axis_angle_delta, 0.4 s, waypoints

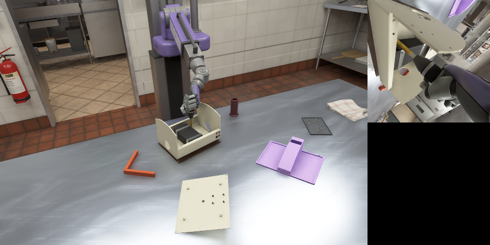R 722 -223 170, 16 -97 -16, 95 20 -25, 0, tips 37 65 102, 19 31 75, 5 29 74, -8 26 69, -19 29 64. Base. Camera 1656 -504 711, -81 26 -53, 34 94 -6

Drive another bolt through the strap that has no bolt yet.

position: 0.2 0.1 0.0; thumb: -0.3 0.9 -0.6; index: 0.1 0.0 -2.3; middle: 0.0 0.0 -0.2; ring: -0.1 0.2 -1.6; little: 0.4 0.1 0.0
base: 0.0 0.0 0.0
